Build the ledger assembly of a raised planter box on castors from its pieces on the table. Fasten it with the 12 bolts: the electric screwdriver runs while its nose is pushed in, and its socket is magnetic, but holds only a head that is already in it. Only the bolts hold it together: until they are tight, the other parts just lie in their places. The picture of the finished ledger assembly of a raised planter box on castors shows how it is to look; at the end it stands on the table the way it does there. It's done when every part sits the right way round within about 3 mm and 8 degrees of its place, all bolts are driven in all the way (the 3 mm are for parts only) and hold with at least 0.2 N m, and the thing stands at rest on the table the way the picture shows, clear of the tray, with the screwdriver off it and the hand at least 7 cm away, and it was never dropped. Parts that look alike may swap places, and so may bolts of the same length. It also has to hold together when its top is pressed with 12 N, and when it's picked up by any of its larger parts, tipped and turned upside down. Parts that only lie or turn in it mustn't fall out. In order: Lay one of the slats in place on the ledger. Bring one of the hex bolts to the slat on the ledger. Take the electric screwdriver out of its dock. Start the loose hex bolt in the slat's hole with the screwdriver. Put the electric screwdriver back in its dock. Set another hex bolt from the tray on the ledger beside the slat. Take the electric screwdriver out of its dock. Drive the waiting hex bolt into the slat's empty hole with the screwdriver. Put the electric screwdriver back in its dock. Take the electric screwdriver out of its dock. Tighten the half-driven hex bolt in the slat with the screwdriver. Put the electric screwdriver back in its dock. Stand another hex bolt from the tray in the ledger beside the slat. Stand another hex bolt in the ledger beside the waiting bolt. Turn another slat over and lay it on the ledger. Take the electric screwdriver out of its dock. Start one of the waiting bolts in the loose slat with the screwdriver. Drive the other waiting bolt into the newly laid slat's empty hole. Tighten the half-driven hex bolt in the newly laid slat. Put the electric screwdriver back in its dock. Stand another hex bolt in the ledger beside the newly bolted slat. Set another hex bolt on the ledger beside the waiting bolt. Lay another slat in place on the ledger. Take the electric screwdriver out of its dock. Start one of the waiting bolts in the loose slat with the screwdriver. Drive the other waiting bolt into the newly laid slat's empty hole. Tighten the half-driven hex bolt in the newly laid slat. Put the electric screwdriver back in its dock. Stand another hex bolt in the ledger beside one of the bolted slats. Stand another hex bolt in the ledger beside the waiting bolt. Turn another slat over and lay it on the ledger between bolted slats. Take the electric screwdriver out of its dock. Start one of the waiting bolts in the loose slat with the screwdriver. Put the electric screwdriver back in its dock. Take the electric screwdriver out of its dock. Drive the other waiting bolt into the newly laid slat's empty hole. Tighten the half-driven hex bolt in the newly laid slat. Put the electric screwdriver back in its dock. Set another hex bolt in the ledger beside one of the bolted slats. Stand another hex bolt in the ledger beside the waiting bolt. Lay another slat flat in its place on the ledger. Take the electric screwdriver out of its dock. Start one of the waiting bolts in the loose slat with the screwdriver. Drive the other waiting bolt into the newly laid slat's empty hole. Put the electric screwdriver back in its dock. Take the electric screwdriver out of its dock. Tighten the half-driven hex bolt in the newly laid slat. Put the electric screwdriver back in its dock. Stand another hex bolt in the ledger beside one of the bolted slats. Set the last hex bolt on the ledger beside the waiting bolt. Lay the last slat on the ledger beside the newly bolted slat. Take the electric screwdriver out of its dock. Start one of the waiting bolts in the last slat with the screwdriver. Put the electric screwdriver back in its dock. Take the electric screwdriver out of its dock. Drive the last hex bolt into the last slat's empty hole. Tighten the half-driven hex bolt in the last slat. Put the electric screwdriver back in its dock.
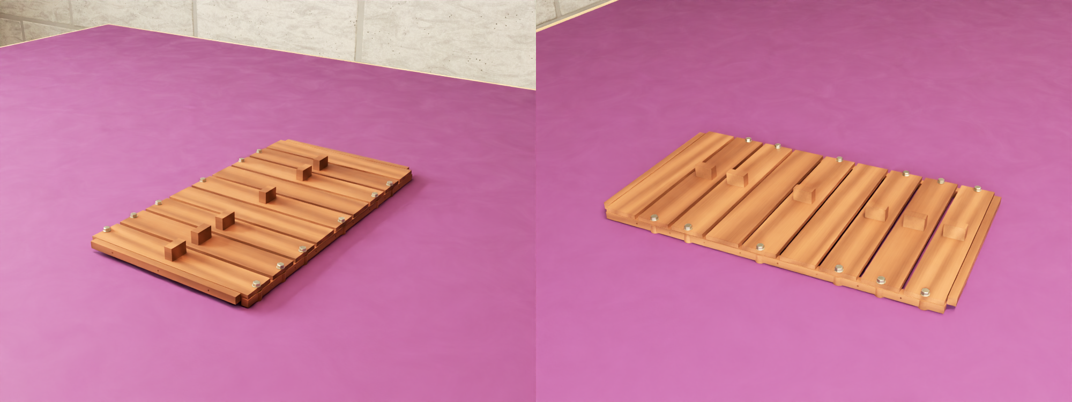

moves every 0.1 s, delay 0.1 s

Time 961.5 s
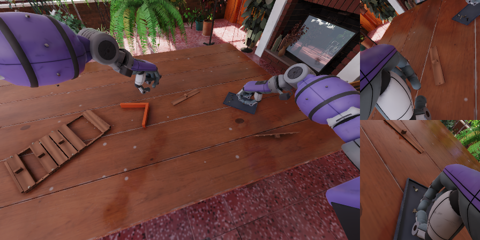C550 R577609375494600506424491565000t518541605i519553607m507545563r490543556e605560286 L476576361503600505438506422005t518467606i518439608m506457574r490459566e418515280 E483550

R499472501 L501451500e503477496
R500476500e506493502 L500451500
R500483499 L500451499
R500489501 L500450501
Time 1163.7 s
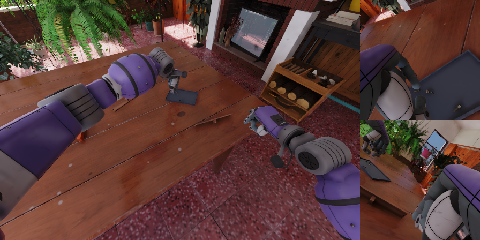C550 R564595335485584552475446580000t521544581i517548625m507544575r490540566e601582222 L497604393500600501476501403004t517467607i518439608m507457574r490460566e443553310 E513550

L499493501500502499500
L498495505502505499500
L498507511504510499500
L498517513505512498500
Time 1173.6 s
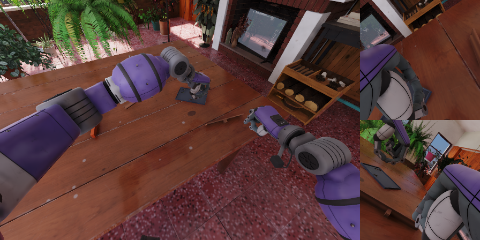C550 R564595335484584552475446580000t521544581i517548625m507544575r490540566e601582222 L524595369505600504422506438000t518459606i519447608m507455563r490457556e442555309 E513550

B486526517
B485528518
L500500500 B484530520
Lt501496498 B483531521
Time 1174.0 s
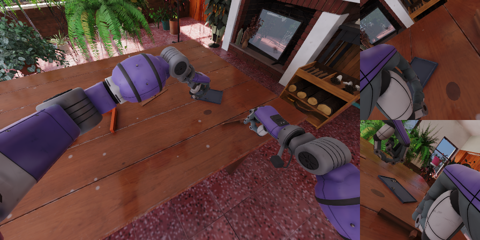C550 R564595335484584552475446580000t521544581i517548625m507544575r490540566e601582221 L523595369505600504422506438000t518459606i519447608m507455563r490457556e442555309 E513550

B482533522
B482535522
B481536524
B480537525
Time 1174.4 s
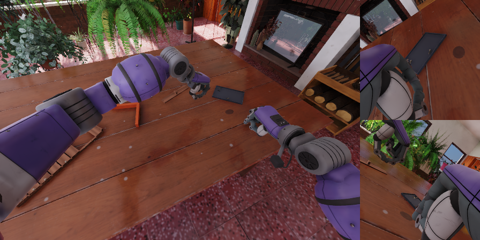C550 R564595335484584552475446580000t521544581i517548625m507544575r490540566e601582222 L523595369505600504422506438000t518459606i519447608m507455563r490457556e442555309 E513550

B479538525
B479539525
B478539526
B478539526
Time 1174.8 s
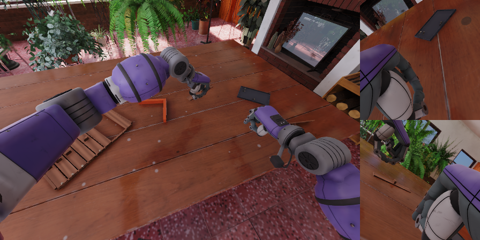C550 R564595335485584552475446580000t521544581i517548625m507544575r490540566e601582222 L523595369505600504422506438000t518459606i519447608m507455563r490457556e442555309 E513550

B478540526
B479540526
B480539525
B479538525
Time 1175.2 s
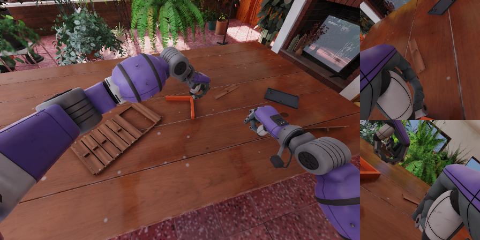C550 R564595335485584552475446580000t521544581i517548625m507544575r490540566e601582222 L524595369505600504422506438000t518459606i519447608m507455563r490457556e442555309 E513550

B479538525
B480537524
B481535523
B482534523
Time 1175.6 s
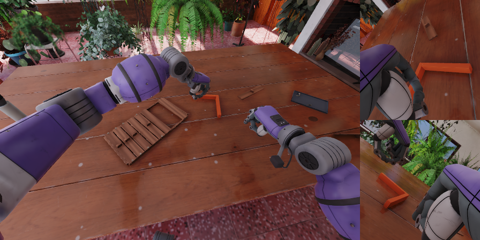C550 R564595335485584552475446580000t521544581i517548625m507544575r490540566e601582222 L524595369505600504422506438000t518459606i519447608m507455563r490457556e442555309 E513550

B483532521
B484530520
B485527518
B486525517
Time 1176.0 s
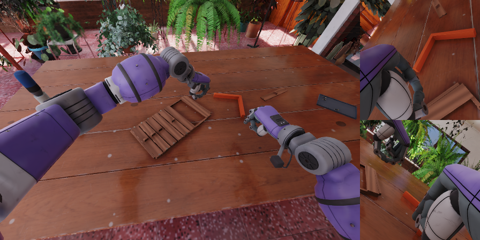C550 R564595335485584552475446580000t521544581i517548625m507544575r490540566e601582222 L524595369505600504422507438000t518459606i519447608m507455563r490457556e442555309 E513550

B488524515
B489521513
Li500503498 B490519512
B492516511
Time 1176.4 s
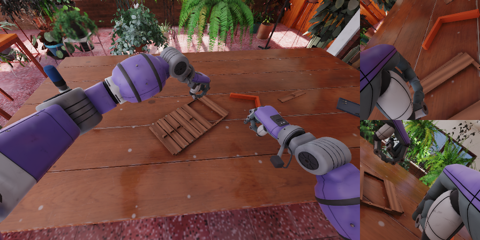C550 R564595335485584552475446580000t521544581i517548625m507544575r490540566e601582222 L524595369505600504422506438000t518459606i519447608m507455563r490457556e442555309 E513550

B494513509
B495510506
B496507504
B498504503
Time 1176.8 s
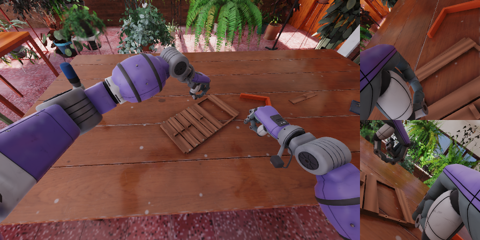C550 R564595335485584552475446580000t521544581i517548625m507544575r490540566e601582221 L524595369505600504422506438000t518459606i519447608m507455563r490457556e442555309 E513550

hold
hold
hold
hold
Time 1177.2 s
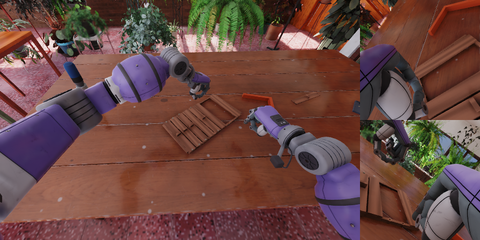C550 R564595335485584552475446580000t521544581i517548625m507544575r490540566e601582221 L524595369505600504422506438000t518459606i519447608m507455563r490457556e442555309 E513550

hold
hold
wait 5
L500497500
L500495499
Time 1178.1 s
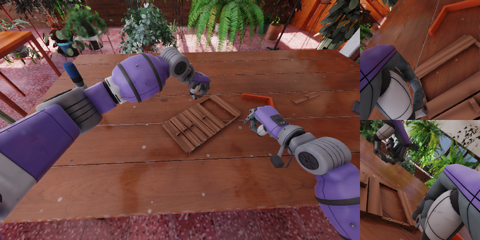C550 R564595335485584552475446580000t521544581i517548625m507544575r490540566e601582222 L524595369505600504422506438000t518459606i519447608m507455563r490457556e442555309 E513550

L498507498
L496526497
L496533497
L497528498500499500500
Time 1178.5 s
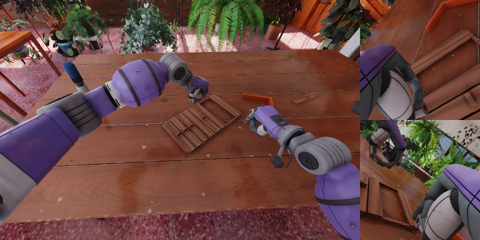C550 R564595335485584552475446580000t521544581i517548625m507544575r490540566e601582222 L523601368505600504422506438000t518459606i519447608m507455563r490457556e441557308 E513550

L499517499
hold
hold
hold
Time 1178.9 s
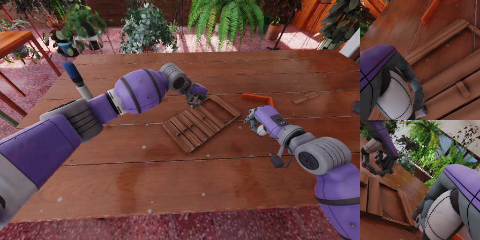C550 R564595335485584552475446580000t521544581i517548625m507544575r490540566e601582222 L522607368505600504422506437000t518459606i519447608m507455563r490457556e441560306 E513550

Lt500496498
hold
hold
L500502500
L500504500
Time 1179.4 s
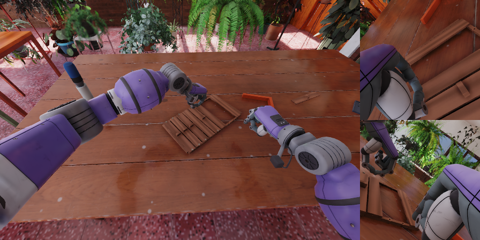C550 R564595335485584552475446580000t521544581i517548625m507544575r490540566e601582222 L522607368505600504422506437000t518459606i519447608m507455563r490457556e441560306 E513550

L500506500
L500505500
L500504500
L501504501
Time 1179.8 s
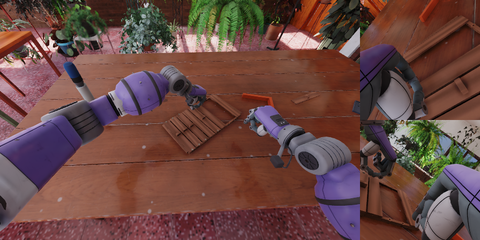C550 R564595335485584552475446580000t521544581i517548625m507544575r490540566e601582222 L522609368505600504422506437000t518459606i519447608m507455563r490457556e441561306 E513550

L501505501
L500505500500501500500
L500505500
L500504500t500497498
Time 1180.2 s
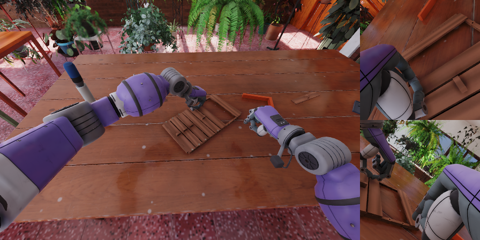C550 R564595335485584552475446580000t521544581i517548625m507544575r490540566e601582222 L522611368505600504422506438000t518459606i519447608m507455563r490457556e442562306 E513550

Lt500499499i500501499
Lt500501500i500499500
Lt500502500i500498500
Lt500503500i500498500
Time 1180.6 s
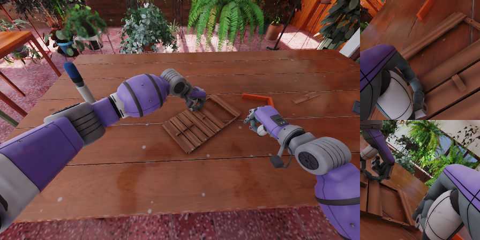C550 R564595335485584552475446580000t521544581i517548625m507544575r490540566e601582222 L522612368505600504422506438000t518459606i519446608m507455563r490457556e442562306 E513550

Lt500503500i500497500m500501503r500501502
Lm500501506r500501505
Lr500502507
Lm499500506r500502506
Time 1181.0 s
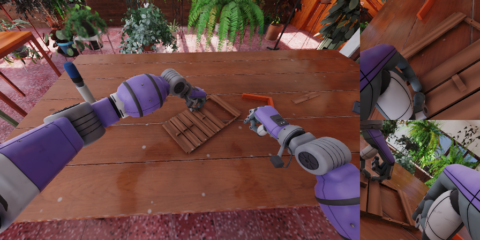C550 R564595335485584552475446580000t521544581i517548625m507544575r490540566e601582222 L522612368505600504422506438000t518463606i519443608m507456567r490458559e442562306 E513550

Lt500501500m499500505r500501505
L500501500m500501505
L500502500t500501501m500500502
L500503500m500500502r500500501
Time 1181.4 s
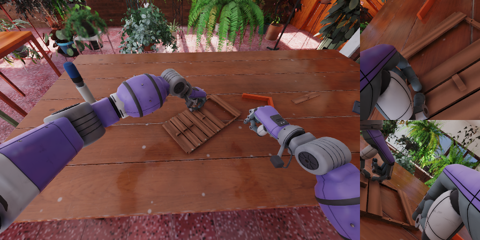C550 R564595335485584552475446580000t521544581i517548625m507544575r490540566e601582222 L522612368505600504422506438000t517463606i519443608m506456572r490460565e442562306 E513550

L500503500
L500500500
hold
hold
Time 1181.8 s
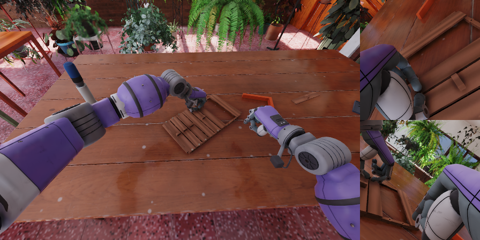C550 R564595335485584552475446580000t521544581i517548625m507544575r490540566e601582222 L522612368505600504422506438000t517464606i519443608m506456574r490460566e442563305 E513550

hold
hold
hold
hold
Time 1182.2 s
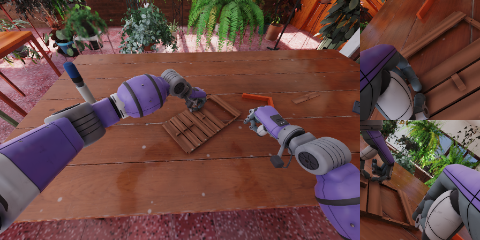C550 R564595335485584552475446580000t521544581i517548625m507544575r490540566e601582222 L522612368505600504422506438000t517464606i519443608m506456574r490460566e442562305 E513550

L499500499
L499500499500499500500
hold
L500499500
